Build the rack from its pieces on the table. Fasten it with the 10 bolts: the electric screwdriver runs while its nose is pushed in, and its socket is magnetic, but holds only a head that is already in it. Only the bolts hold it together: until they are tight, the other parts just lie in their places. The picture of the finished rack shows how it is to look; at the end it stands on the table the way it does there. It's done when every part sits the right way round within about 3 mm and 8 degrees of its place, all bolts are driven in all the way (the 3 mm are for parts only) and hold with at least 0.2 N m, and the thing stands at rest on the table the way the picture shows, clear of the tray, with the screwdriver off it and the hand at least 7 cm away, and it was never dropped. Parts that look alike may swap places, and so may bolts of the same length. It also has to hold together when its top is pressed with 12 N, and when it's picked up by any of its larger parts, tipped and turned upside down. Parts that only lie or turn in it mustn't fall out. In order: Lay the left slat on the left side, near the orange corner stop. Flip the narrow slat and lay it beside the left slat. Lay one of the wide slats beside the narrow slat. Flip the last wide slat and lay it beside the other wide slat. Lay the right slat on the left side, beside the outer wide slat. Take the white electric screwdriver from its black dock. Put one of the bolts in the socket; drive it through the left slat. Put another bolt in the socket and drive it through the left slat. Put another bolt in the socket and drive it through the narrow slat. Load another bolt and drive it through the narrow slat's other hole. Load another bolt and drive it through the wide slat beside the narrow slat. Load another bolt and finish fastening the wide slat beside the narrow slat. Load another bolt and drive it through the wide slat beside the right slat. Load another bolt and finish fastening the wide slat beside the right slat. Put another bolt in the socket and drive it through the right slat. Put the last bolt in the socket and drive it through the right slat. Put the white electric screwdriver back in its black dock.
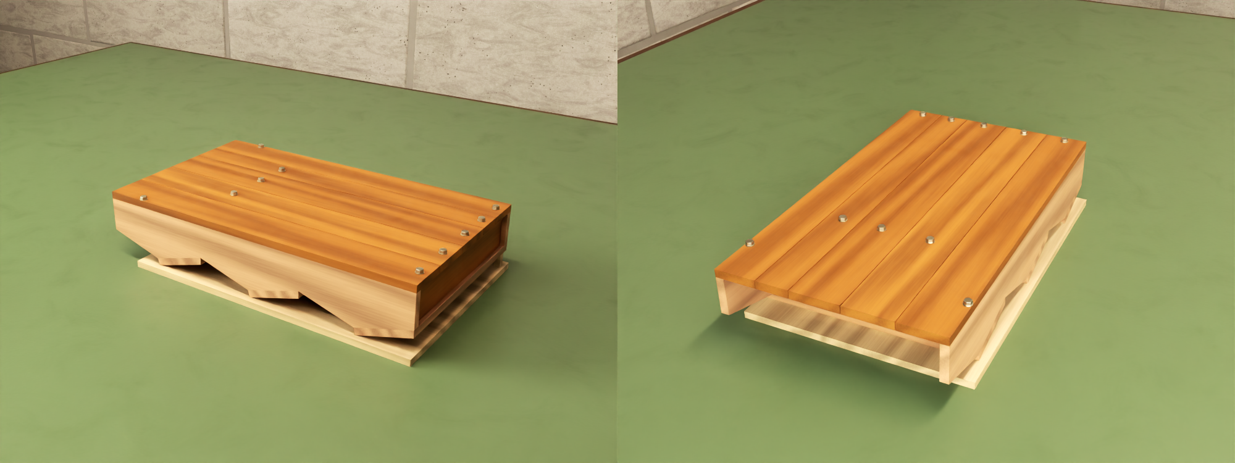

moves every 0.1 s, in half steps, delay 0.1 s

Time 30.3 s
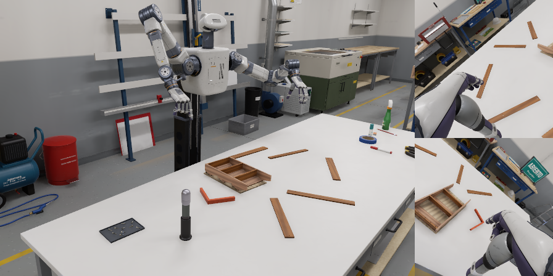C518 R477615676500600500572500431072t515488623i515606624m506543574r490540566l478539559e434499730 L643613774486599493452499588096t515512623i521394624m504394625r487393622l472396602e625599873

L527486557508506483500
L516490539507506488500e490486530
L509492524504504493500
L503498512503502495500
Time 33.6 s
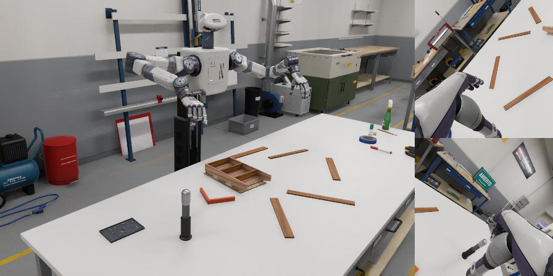C518 R496607610510590457543457420072t515488623i515606624m506543574r490540566l478539559e416558700 L650610788500600500457500590096t515512623i521394624m504394625r487393622l472396602e622595884

R487490412492552471500e551618466
R479504421495554470500 Le501504498
R474522433502556470500
R474538447506556471500e577604480
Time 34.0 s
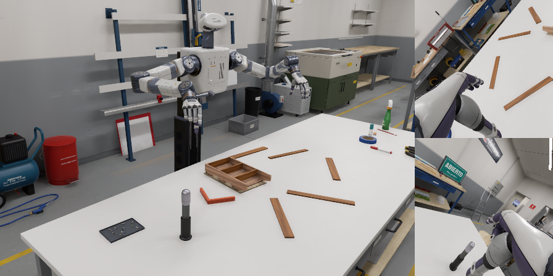C518 R494604592511585448505448415072t515488623i515606624m506543574r490540566l478539559e425580694 L650610788500600500457500590096t515512623i521394624m504394625r487393622l472396602e622594884

R479552462512556471500e585596484
R483570478517554474500e591590490
R495576489518552476500e593578492
R506576498519546480500e597568497
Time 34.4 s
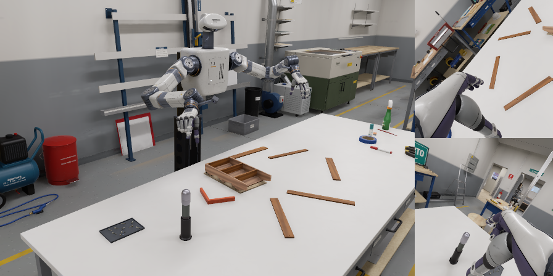C518 R489614583509587452464458417072t515488623i515606624m506543574r490540566l478539559e441599690 L650610788500600500457500590096t515512623i521394624m504394625r487393622l472396602e622595884

R516572506518540484500e596556499
R526566511519534488500e596546501
R534562517520528490500e595536504
R540556522521524492500e589528505
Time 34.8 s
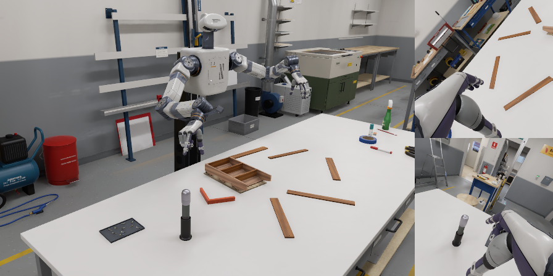C518 R492630585508593463436476427072t515488623i515606624m506543574r490540566l478539559e464613690 L650610788500600500457500590096t515512623i521394624m504394625r487393622l472396602e622595884

R545554526519520494500e581520508
R546550528517516495500e575516507
R546544528518512497500e567512510
R541536528516510497500
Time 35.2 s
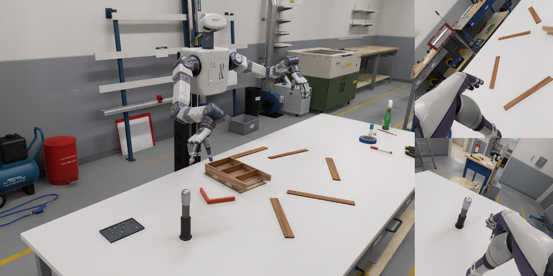C518 R500640590508596473427487433072t515488623i515606624m506543574r490540566l478539559e475616692 L650610788500600500457500590096t515512623i521394624m504394625r487393622l472396602e622595884

R537532527514508498500e548504507
R529524521510506499500
R522518517508504500500
R514510511506504500500e520502503
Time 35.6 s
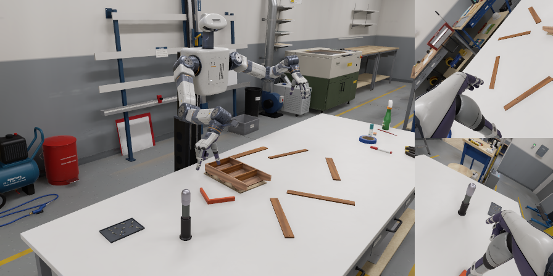C518 R507646595508598482423495436072t515488623i515606624m506543574r490540566l478539559e485617693 L650610788500600500457500590096t515512623i521394624m504394625r487393622l472396602e622595884

hold
R504502501
hold
hold
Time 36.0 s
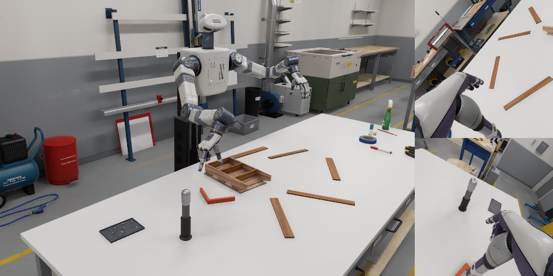C518 R509648597508598484422497438072t515488623i515606624m506543574r490540566l478539559e488617694 L650610788500600500457500590096t515512623i521394624m504394625r487393622l472396602e622595884

hold
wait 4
B500500507
B500500519
B500501534
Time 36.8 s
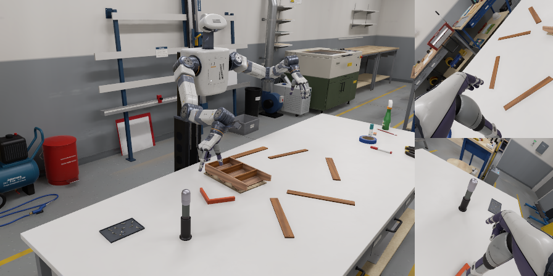C518 R510648596508598484422497437072t515488623i515606624m506543574r490540566l478539559e488617693 L650610789500600500456500590096t515512623i521394624m504394625r487393622l472396602e622595884

B500501548
B500502560
B500502569
B500502574
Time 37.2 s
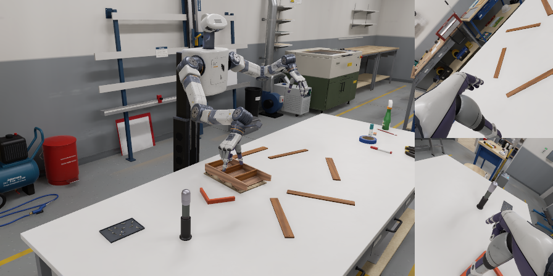C518 R538648600510598486431497428072t515488623i515606624m506543574r490540566l478539559e504617693 L653610809500600500445500584096t515512623i521394624m504394625r487393622l472396602e612595900

B501502576
B501502576
B500502571
B500501562
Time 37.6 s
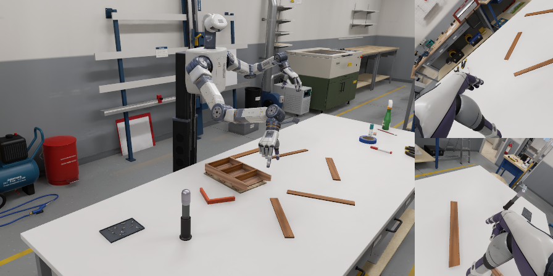C518 R585648613513598488448496415072t515488623i515606624m506543574r490540566l478539559e531617697 L651610842500600499428501570096t515512623i521394624m504394625r487393622l472396602e592595922

B501501552
B500501539
B500500525
hold
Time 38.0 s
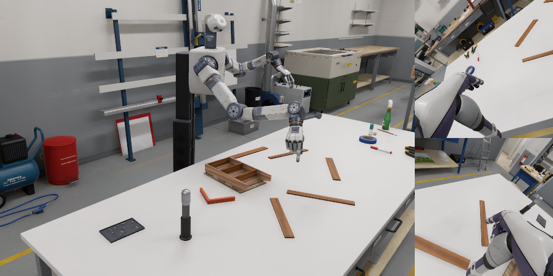C518 R615648629514598490462496408072t515488623i515606624m506543574r490540566l478539559e550617704 L645610866500600499418501558096t515512623i521394624m504394625r487393622l472396602e574595935

hold
hold
hold
hold
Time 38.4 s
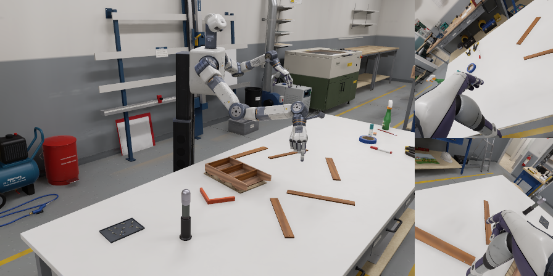C518 R618648631515598491464496407072t515488623i515606624m506543574r490540566l478539559e551617704 L644610868500600500417500556096t515512623i521394624m504394625r487393622l472396602e572595936

hold
hold
hold
hold
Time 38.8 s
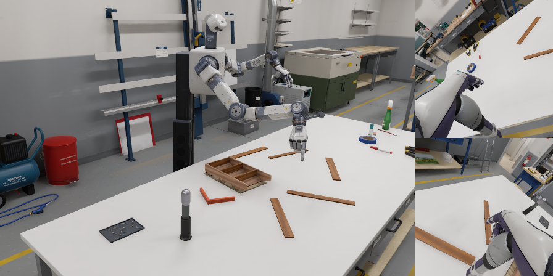C518 R618648631515598490464496407072t515488623i515606624m506543574r490540566l478539559e551617704 L644610868500600500417500556096t515512623i521394624m504394625r487393622l472396602e572595936

hold
hold
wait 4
R500506500 L500506500
R500520500e500520500 L500520500e500520500
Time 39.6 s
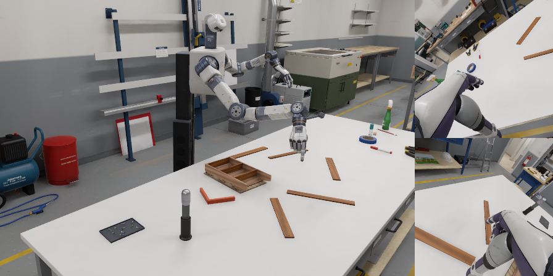C518 R618648631515598490464496407072t515488623i515606624m506543574r490540566l478539559e551617704 L644610868500600500417500556096t515512623i521394624m504394625r487393622l472396602e572595936

R500538500e500540500 L500538500e500540500
R500554500e500558500 L500554500e502558499
R502560499e500562500 L502560499e502562499
R500566500e500568500 L500566500e502568499
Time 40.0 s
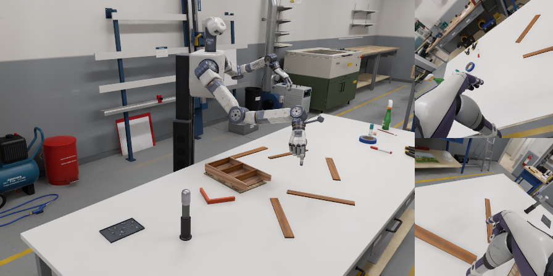C518 R618654631515598490464496407072t515488623i515606624m506543574r490540566l478539559e551623704 L644617868500600500417500556096t515512623i521394624m504394625r487393622l472396602e572601936

R500566500e501572498 L500564500e502568501
R500558500e501568496 L500558500e503560503
R502548499e502560493 L500548500e506548505
R502532499e502546493 L500532500e506534507
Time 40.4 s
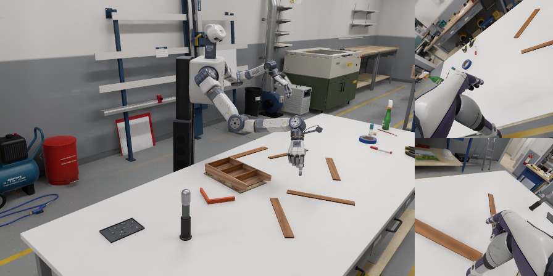C518 R618667631515598490464496407072t515488623i515606624m506543574r490540566l478539559e551634705 L644629868500600500417500556096t515512623i521394624m504394625r487393622l472396602e572614935

hold
hold
hold
hold
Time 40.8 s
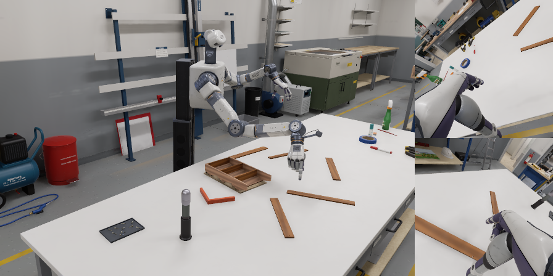C518 R619671631515598490464496407072t515488623i515606624m506543574r490540566l478539559e551640704 L645633868500600500417500556096t515512623i521394624m504394625r487393622l472396602e572618936

hold
hold
hold
hold
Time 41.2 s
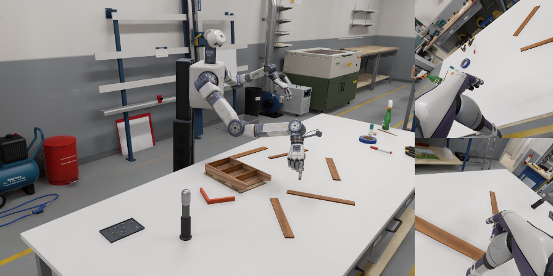C518 R618671631515598490464496407072t515488623i515606624m506543574r490540566l478539559e551639704 L644633868500600500417500556096t515512623i521394624m504394625r487393622l472396602e572618936

hold
Rt500508502i500493502
Rt500512502i500489502
Rt500512501i500487501
Rt500509498i500489495
Rt500509493i500490490
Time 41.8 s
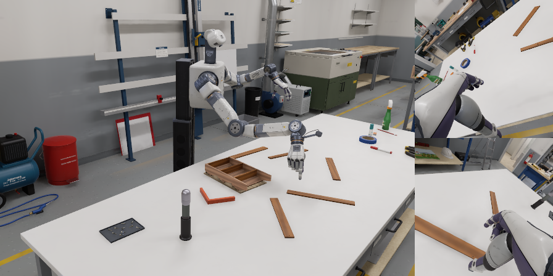C518 R618671631515598490464496407052t515501625i515592626m506543574r490540566l478539559e551639704 L644633868500600500417500556096t515512623i521394624m504394625r487393622l472396602e572618936

Rt500511486i501488483
Rt501510484i501491487
Rt500504491i500497493
Rt499502497i499501500
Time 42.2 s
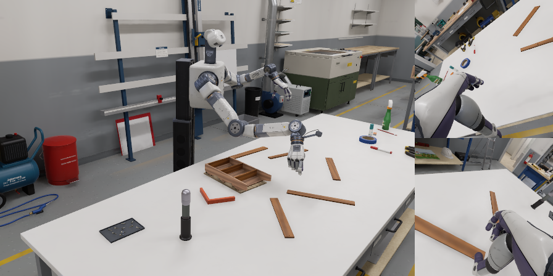C518 R618671631515598490464496407031t516514610i516577608m506543574r490540566l478539559e551639704 L644633868500600500417500556096t515512623i521394624m504394625r487393622l472396602e572618936

Rt500508497i501495498m500500498r500501498l501500499
Rt501513496i502489496m500500497r500500497l501501497
Rt502518494i503483493m500500497r500500497
Rt500496500i499505501m500500502r500500502l500500502
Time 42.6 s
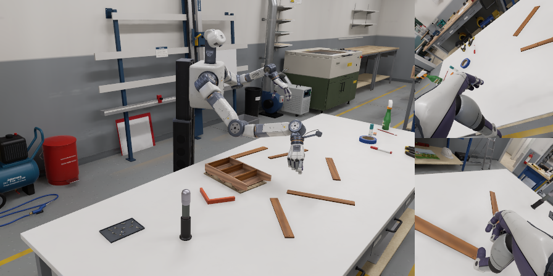C518 R618671631515598490464496407017t516524605i517569605m506543572r490540564l479539557e551639704 L644633868500600500417500556096t515512623i521394624m504394625r487393622l472396602e572618936

Ri498510504m500500502r500500502l500500502
Rt499489502m500500502r500500502l500500502
Rl500500501
Ri500501500
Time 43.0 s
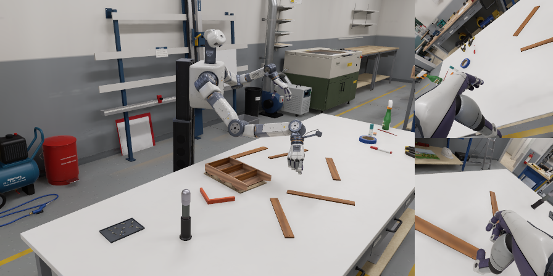C518 R618671631515598490464496407027t516518606i516576608m506543574r490540566l479539560e551639704 L644633868500600500417500556096t515512623i521394624m504394625r487393622l472396602e572618936

Rm500501501
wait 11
R500502500
R502510499
R502524499
R506546498
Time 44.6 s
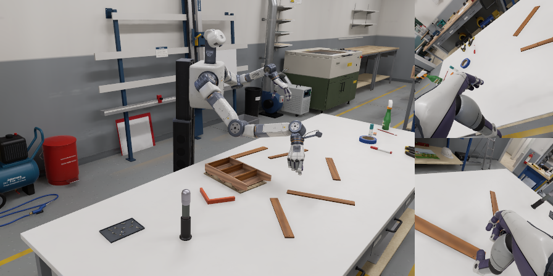C518 R619672631515598490464496407028t516518606i516576608m506544575r490540566l479539560e551639704 L644633868500600500417500556096t515512623i521394624m504394625r487393622l472396602e572618936

R505568496
R507580496
R503580495
R501568496
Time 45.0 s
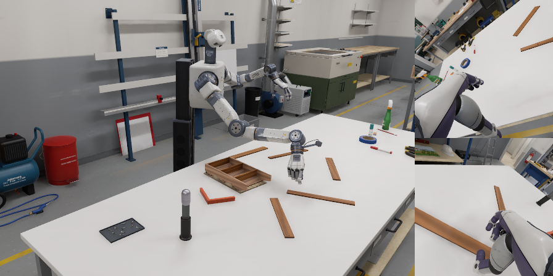C518 R620685630515598491464497407028t516518606i516576608m506544575r490540566l479539560e553640706 L644633868500600500417500556096t515512623i521394624m504394625r487393622l472396602e572618936

R499554496
R499536498
R502522499
R502510499
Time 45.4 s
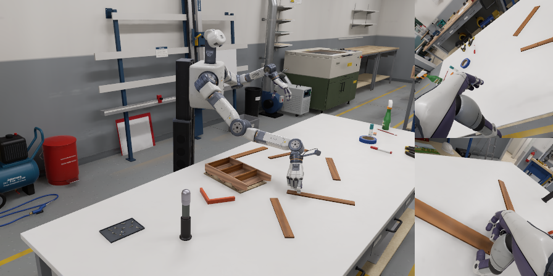C518 R620695630515598491464496407028t516518606i516576608m506544575r490540566l479539560e554639707 L644633868500600500417500556096t515512623i521394624m504394625r487393622l472396602e572618936

hold
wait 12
R500502500
R499506498500502500500
R501510498
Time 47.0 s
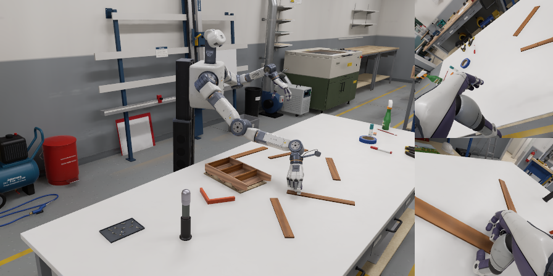C518 R620696629515598490464496407028t516518606i516576608m506544575r490540566l479539560e555639707 L644633868500600500417500556096t515512623i521394624m504394625r487393622l472396602e572618936

R502510499
R502510499
R502508499e499506498
R500510500
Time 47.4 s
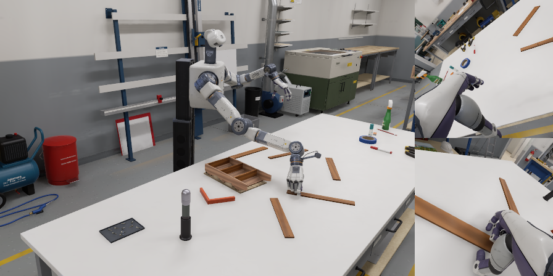C518 R620698629515598490463496407028t516518606i516576608m506544575r490540566l479539560e556638707 L644633868500600500417500556096t515512623i521394624m504394625r487393622l472396602e572618936

R500512500
R499510498
R500500500
hold
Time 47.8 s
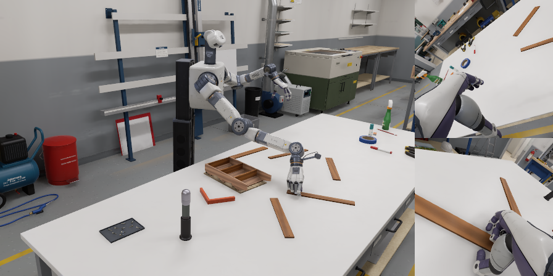C518 R620699629515598490463496407028t516518606i516576608m506544575r490540566l479539560e556638706 L644633868500600500417500556096t515512623i521394624m504394625r487393622l472396602e573619936

hold
hold
hold
hold
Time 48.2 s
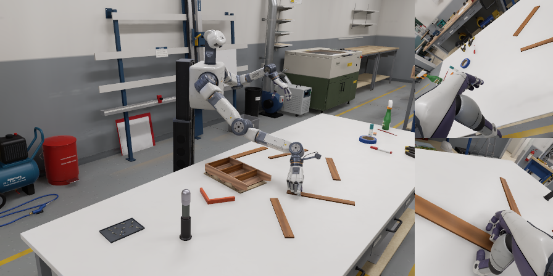C518 R620699629515598490463496407028t516518606i516576608m506544575r490540566l479539560e556638707 L644633868500600500417500556096t515512623i521394624m504394625r487393622l472396602e573619936

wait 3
Rt501503500i501496500
Rt500503500i500496499m500500499
R499500498t501509498i501491497m500500497r500500498l500500498
Rt501515496i502486495r500500497l501500497
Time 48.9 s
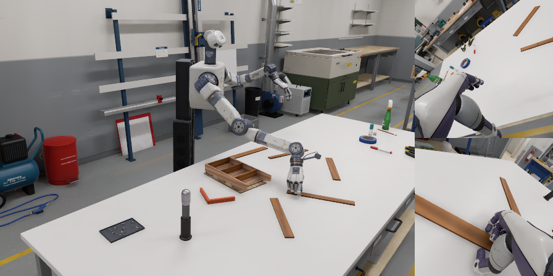C518 R620699629515598490463496407023t516520606i517572607m506544574r490540566l479539560e556638707 L644633868500600500417500556096t515512623i521394624m504394625r487393622l472396602e573619936

R499502498t501516495i502486495m500500497r500500497
R500506500t500497501i499504502m500500502r500500502l500500502
R500508500t500498500i500500501
Rt501505499i501493499m501500500r500501500l500500501
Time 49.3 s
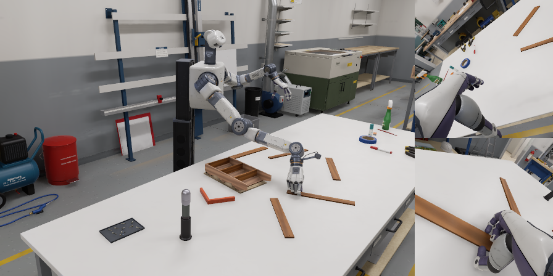C518 R620699629515598490463496407018t517524606i517570607m506544573r490540565l479539558e556638706 L644633868500600500417500556096t515512623i521394624m504394625r487393622l472396602e573619936

R500506500m500500497r500500497l500500497
Rt501508499i501492498
Rt501509498i502491497m500500497r500500497
R500508500500500500500t501510497i502490496m500500497l501501498
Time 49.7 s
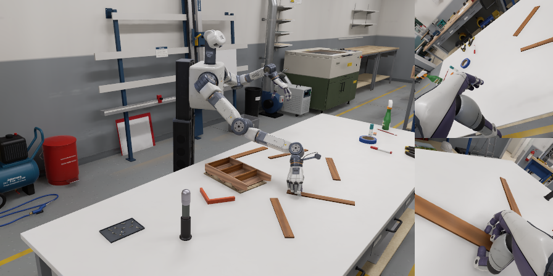C518 R620699629515598490463496407017t517524606i517568607m506544571r490540563l478539556e556638706 L644633868500600500417500556096t515512623i521394624m504394625r487393622l472396602e573619936

Rt501510497i502489496m500500497r500501498l501501498
Rt501511497m500500497r500501498l500501498
Ri502488495
Rt501512496i502487494r499501498l500501499
Rt501513496m500500499l500500499
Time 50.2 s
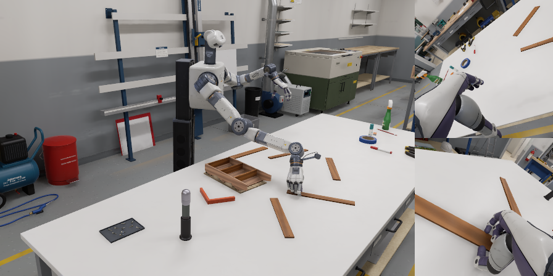C518 R620699629515598490463497407017t517525606i518569607m506544566r490541559l478541554e556638706 L644633868500600500417500556096t515512623i521394624m504394625r487393622l472396602e573619936

Ri502486494l500500499
Rt501514496i502485494m500501499r500501499l500500499
Rt501515495i502485493m500501499r500501499
Ri502484493r500501499
Rt502516494i503484492m500500499l500501499
Ri503483492r500500499
Rt502517494m500500499
Rm500500499
R498506501r500501499
hold
R494504502l501500499
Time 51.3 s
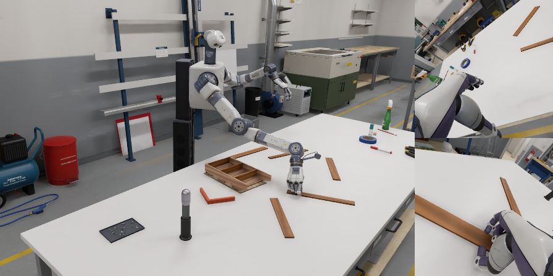C518 R620699629515598490463497407017t516525606i517569608m506545563r490543557l478542552e556638706 L644633868500600500417500556096t515512623i521394624m504394625r487393622l472396602e572619936

R488502503
R481500508e478532509
R472500512
R465500514t501517493
